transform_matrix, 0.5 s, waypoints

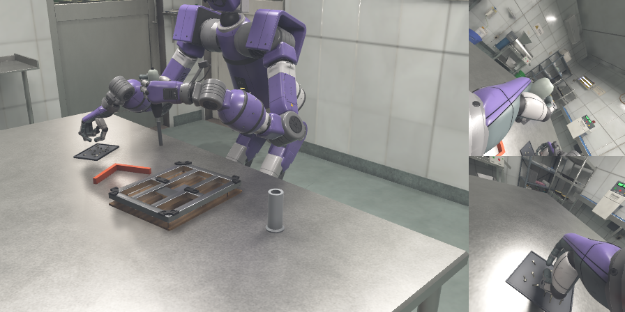R 532 -261 42, 14 9 -99, 54 -84 0, 1, tips 17 35 106, 18 59 108, 6 43 74, -10 40 66. L 532 69 309, -13 -99 1, -99 13 0, 0, tips 35 -64 103, 20 -38 67, 6 -37 67, -9 -34 62. Base. Camera 1412 1287 636, -67 -65 -35, -69 72 -1
right matrix: 0.830 0.540 0.141 0.532 0.532 -0.842 0.092 -0.261 0.168 -0.001 -0.986 0.042; gripper: 0.001; thumb: 0.017 0.035 0.106; index: 0.018 0.059 0.108; middle: 0.006 0.043 0.074; ring: -0.010 0.040 0.066
left matrix: 0.004 -0.992 -0.129 0.532 0.009 0.129 -0.992 0.069 1.000 0.003 0.009 0.309; gripper: 0.000; thumb: 0.035 -0.064 0.103; index: 0.020 -0.038 0.067; middle: 0.006 -0.037 0.067; ring: -0.009 -0.034 0.062
base: 0.000 0.000 0.000

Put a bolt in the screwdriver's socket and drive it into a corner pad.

right matrix: 0.857 0.452 0.248 0.533 0.433 -0.892 0.131 -0.252 0.280 -0.006 -0.960 0.016; thumb: 0.017 0.035 0.107
left matrix: 0.003 -0.992 -0.129 0.531 0.003 0.129 -0.992 0.069 1.000 0.002 0.004 0.310; thumb: 0.035 -0.066 0.102; index: 0.021 -0.047 0.058; middle: 0.005 -0.047 0.059; ring: -0.010 -0.043 0.051
